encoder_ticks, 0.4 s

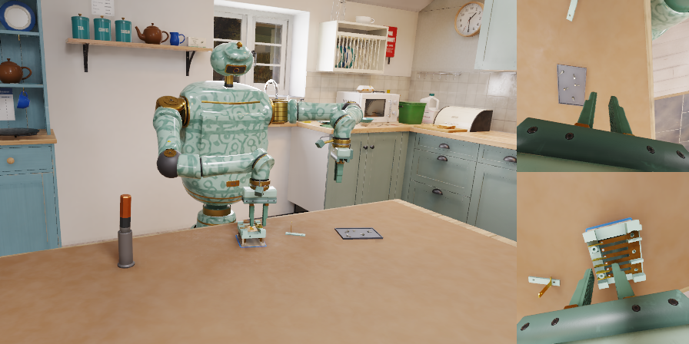R joints 72 20 -77 95 102 -117 128, 472 -58 59, 1 -1 -100, -30 -95 0, 32. L joints 105 59 -97 112 124 -104 148, 465 283 182, 0 0 -100, -89 46 0, 22. Torso joints 276. Base. Camera 1618 -724 549, -84 49 -23, 49 87 4
2864,2274,1173,3132,3213,722,3502,32,3246,2721,941,3323,3460,861,3737,22,276,0,0,2048

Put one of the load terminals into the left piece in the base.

2867,2274,1177,3134,3220,715,3506,27,3245,2720,941,3323,3459,862,3737,22,276,0,0,2048
